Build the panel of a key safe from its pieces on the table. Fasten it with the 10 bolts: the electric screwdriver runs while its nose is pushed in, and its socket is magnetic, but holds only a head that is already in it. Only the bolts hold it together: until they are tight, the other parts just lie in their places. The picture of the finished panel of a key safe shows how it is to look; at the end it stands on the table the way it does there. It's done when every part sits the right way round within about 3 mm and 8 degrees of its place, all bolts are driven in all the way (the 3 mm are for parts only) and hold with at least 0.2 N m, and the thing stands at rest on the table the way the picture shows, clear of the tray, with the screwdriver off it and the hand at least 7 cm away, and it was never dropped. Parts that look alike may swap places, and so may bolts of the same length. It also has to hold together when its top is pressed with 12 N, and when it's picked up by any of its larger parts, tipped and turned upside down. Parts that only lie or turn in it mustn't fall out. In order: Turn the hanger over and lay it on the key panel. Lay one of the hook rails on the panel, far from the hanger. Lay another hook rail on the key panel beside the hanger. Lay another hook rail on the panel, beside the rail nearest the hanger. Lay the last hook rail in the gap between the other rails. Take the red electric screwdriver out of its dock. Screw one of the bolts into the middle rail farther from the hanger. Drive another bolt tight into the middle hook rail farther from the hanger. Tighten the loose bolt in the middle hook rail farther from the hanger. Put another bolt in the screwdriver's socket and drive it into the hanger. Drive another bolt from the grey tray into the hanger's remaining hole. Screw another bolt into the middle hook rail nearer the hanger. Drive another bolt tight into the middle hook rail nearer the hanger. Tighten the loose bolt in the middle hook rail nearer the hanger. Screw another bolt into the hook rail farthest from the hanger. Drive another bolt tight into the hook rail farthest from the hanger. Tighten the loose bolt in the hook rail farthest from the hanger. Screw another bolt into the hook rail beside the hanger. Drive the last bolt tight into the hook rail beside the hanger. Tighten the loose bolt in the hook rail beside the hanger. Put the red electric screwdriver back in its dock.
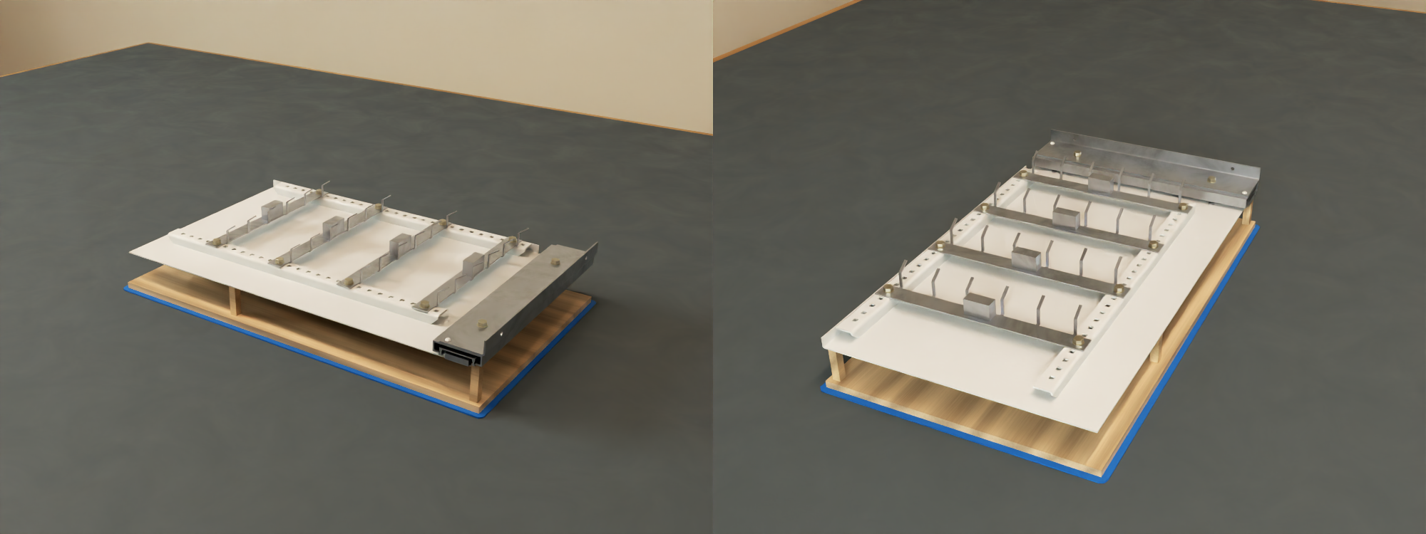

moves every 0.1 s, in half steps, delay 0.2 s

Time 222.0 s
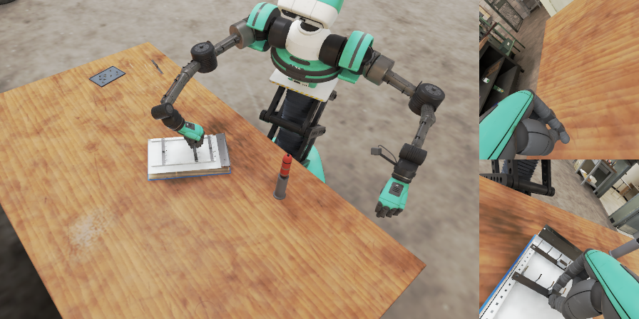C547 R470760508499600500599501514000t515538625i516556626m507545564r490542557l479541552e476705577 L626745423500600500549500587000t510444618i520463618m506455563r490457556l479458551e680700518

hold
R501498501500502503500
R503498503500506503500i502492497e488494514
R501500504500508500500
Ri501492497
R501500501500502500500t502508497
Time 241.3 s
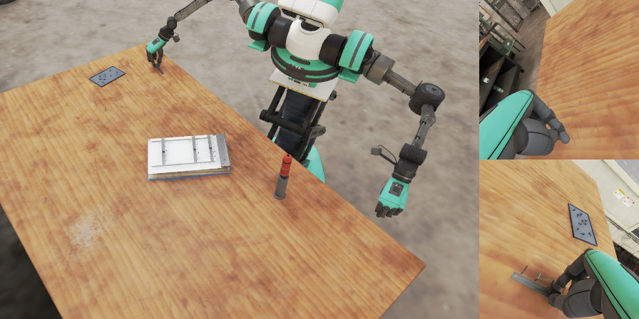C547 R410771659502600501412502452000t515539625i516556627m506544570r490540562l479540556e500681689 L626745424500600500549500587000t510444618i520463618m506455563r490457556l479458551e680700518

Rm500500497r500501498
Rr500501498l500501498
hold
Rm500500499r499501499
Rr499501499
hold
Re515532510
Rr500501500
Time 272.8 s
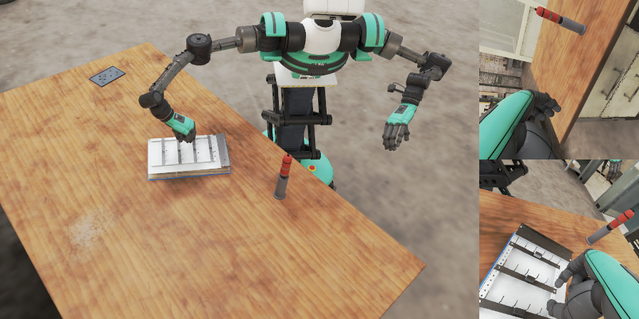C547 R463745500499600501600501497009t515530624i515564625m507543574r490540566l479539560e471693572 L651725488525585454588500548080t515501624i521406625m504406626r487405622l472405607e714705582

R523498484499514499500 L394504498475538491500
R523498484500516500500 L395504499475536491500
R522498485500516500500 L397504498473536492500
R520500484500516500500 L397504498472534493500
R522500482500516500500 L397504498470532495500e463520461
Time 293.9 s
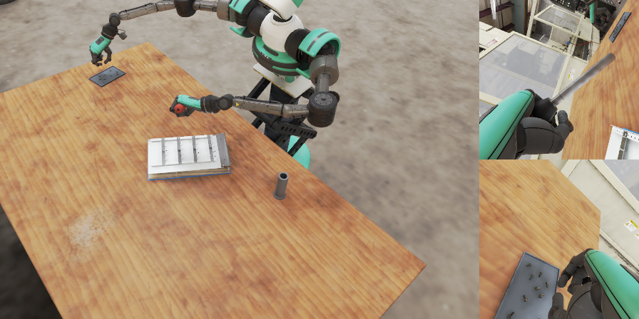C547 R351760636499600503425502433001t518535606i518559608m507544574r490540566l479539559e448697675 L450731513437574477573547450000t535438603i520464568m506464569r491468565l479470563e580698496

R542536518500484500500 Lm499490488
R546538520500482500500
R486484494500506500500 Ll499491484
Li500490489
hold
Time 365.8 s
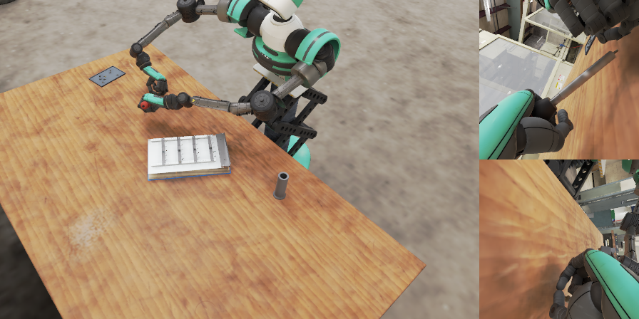C547 R419772597491584446599500484000t517538606i519556608m506543573r490540565l479540559e451707680 L408766557436573477572547449000t535437603i520463568m505464569r490468564l478470562e536726532

R469494523507562496500 L518476475489500502500i501491489
R469496523506562495500 L521472472487502501500
R468496522506562495500 L522472474486502502500e517478462
R465494524504562493500 L524470473484500504500m500490489
R464494523504562493500 L526470473483500502500
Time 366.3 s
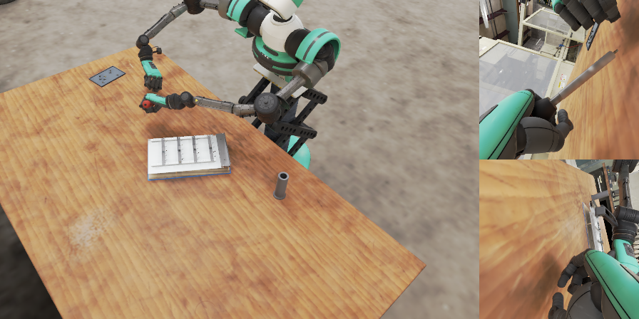C547 R410770603470588463576499435001t517535606i518559608m506543574r490540566l479539560e456702692 L411761552434569471571544444000t535437603i520463568m506465568r491468564l478470562e539724526

R464494523503564492500 L527468470481500504500
R464496520503564492500 L528468471480500502500
R465496521500562492500 L528468471480500502500
R467496520500562492500 L526466473480500502500m499490490
R465496521500564492500 L528470471479500504500
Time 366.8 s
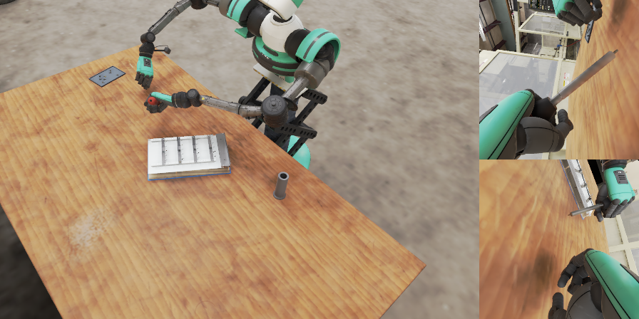C547 R401769610462592486531499405001t517535606i518559608m506543574r490540566l479539560e460698698 L418753544432561460569537438000t535437603i520463568m506465568r491468564l478470562e545720517

R464494520499564493500 L526468473477500502500
R464494523497564491500 L528470471477498502500m500489490
R464494523497562491500 L526468473477498502500
R461494523496564493500 L528470471477498502500
R460494524495564494500 L526468473476496501500
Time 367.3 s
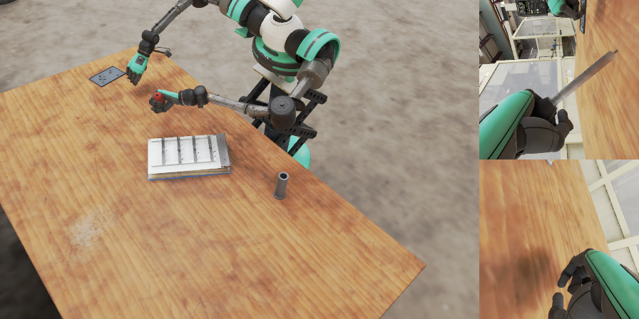C547 R392769616467594505476497403001t517535606i518559608m506543574r490540566l479539560e462697700 L424745536430550449569526432000t535437603i520463568m505464569r491468564l478470562e551716511

R460496524495564494500 L527470470476496501500e519470479
R461498526495564494500 L526470473476496501500
R461496526495564494500e485504481 L525472471476496501500
R462496527493564496500 L525472474476496498500
R461494526492564497500 L525472471476496498500
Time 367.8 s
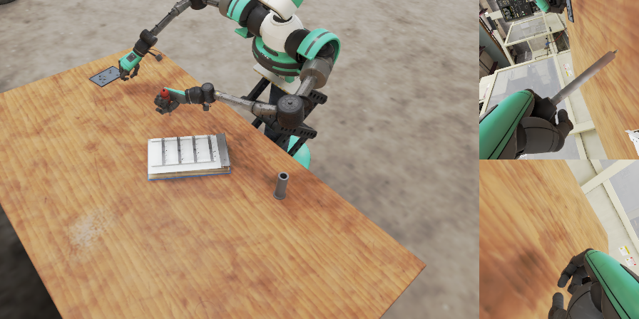C547 R382768622479597515429496430001t517535606i518559608m506543574r490540566l479539560e460698697 L431737529431537438570512430000t535437603i520463568m506464569r491468564l478470562e556710505

R464498526492564497500 L526470473475496499500i500491488m500491488
R462494524493564498500 L526470473475494499500
R462494524493564498500 L525470474476494498500r499490490
R462494524492564500500 L522474474477496496500
R462496524491564503500 L519480477480496496500e512476492
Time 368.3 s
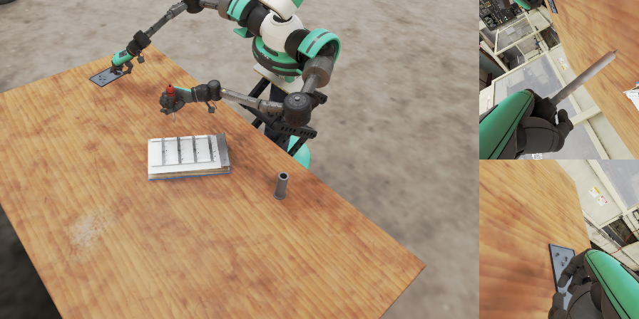C547 R373767628491598516403495478001t517535606i518559608m506543574r490540566l479539560e456700691 L438730521434522428573496432000t535437603i520463568m506464569r491468564l478470562e561704502

R462498524491564503500e478508453 L515490484487496498500
R464498526491562503500 L510494488490498498500
R464494526493562504500 L509498492492498500500
R467496526494562505500 L507500496494498500500m499491488
R464494526494564505500 L504504499
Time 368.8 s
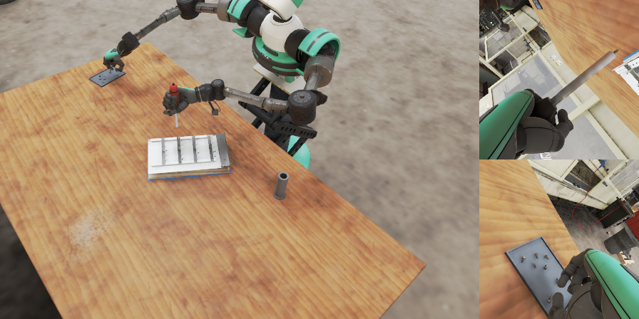C547 R364766634497599511404494528001t517535606i518559608m506543574r490540566l479539560e450703680 L441726516436513424574486435000t535437603i520463568m506464569r491468564l478470562e564700500

R468496524497556506500 L501506499
R475496518497544506500 L500508500
R485498511498526504500 Li501491488
hold
hold
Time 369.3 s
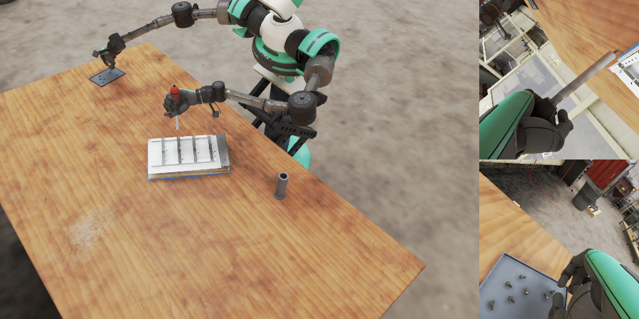C547 R356765640498600508429493570001t517535606i518559608m506543574r490540566l479539560e446706665 L442728515436511424575484436000t535437603i520463568m505464569r491468564l478470562e565701500

hold
L501500501
hold
Lm500491488
hold
hold
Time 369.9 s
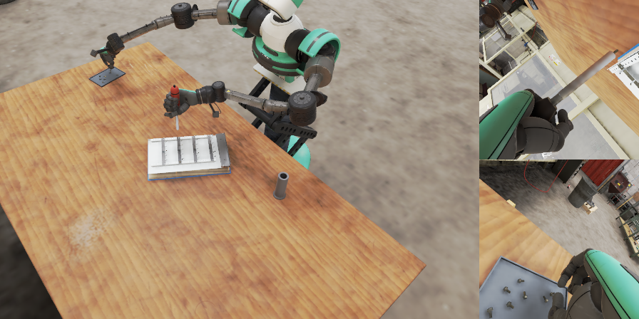C547 R355765640497600508433493574001t517535606i518559608m506543574r490540566l479539560e446706663 L442728516436511424575484436000t535437603i520463568m505464569r491468564l478470562e565701500

hold
L501498499m500490488
L503498486
L508498473m500490489
L510500469
L507504475
L503510486l499491485
R499500501 L500514494
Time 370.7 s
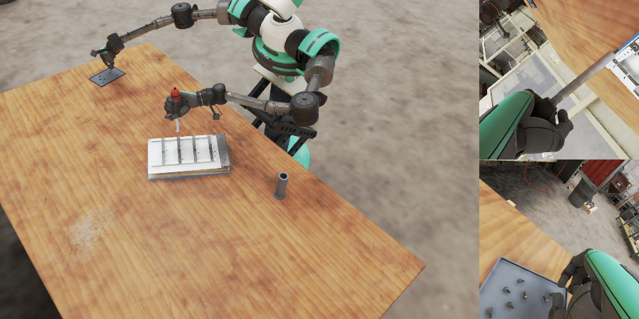C547 R355765640497600508433493574001t517535606i518559608m506543574r490540566l479539560e446706663 L443728512437511423575484436000t535437603i520463568m506465568r491468564l478470562e567701499

L500514500m499490490
L501510501l500491485
L503506500
Lm500489490
hold
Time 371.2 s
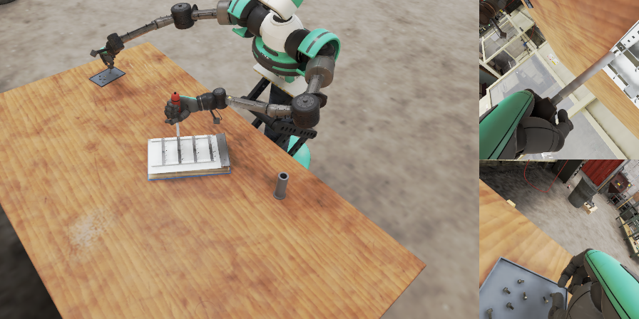C547 R354765640497600508433493574001t517535606i518559608m506543574r490540566l479539560e446706663 L443732510436511424575484436000t535437603i520463568m505465568r491468564l478470562e568703499

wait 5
Ll501491485
hold
L499498501
L499500501e496492501
L499502501
L500502500
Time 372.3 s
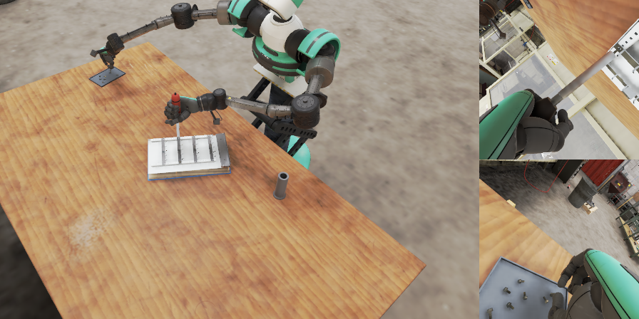C547 R354765640497600508433493574001t517535606i518559608m506543574r490540566l479539560e446706663 L443732510436511424575484436000t535437603i520463568m506464569r491468564l478470562e568703499

L500504500
L500502500
L499502501
Lm499491488l500491485
hold
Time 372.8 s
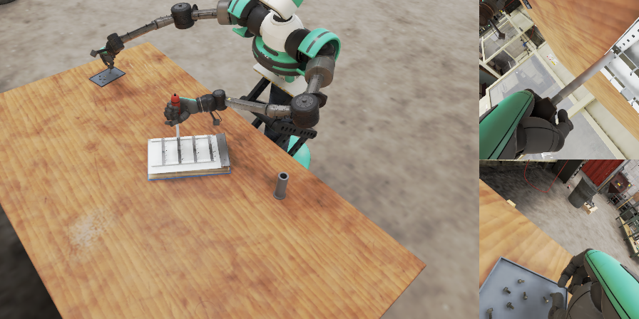C547 R354765640497600508433493574001t517535606i518559608m506543574r490540566l479539560e446706663 L443733509437511423575484436000t535437603i520463568m506464569r491468564l479470562e568703499

L501496501
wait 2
Lm500490488
hold
L500500500
L501504499
hold
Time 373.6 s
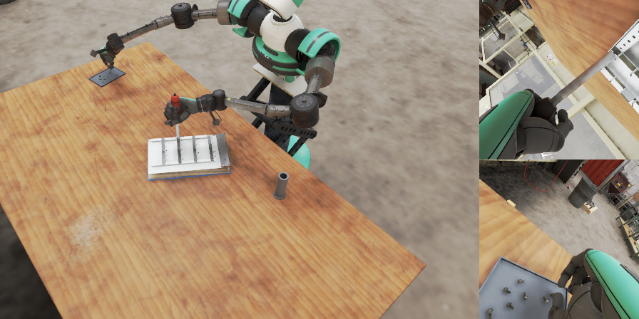C547 R354765640497600508433493574001t517535606i518559608m506543574r490540566l479539560e446706663 L443733510436511424575484436000t535437603i520463568m505465568r491468564l478470562e567703499

L501504499
L497504497
hold
L500502497m500490490
L503502497
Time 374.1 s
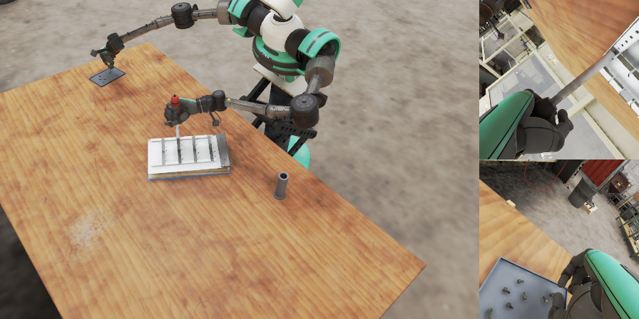C547 R355765640497600507433493574001t517535606i518559608m506543574r490540566l479539560e446706663 L442734509437511424575485436000t535437603i520463568m505465568r491468564l478470562e567704500

L504502499
L506502503
L504502504m500489490
L503502506
L497502506
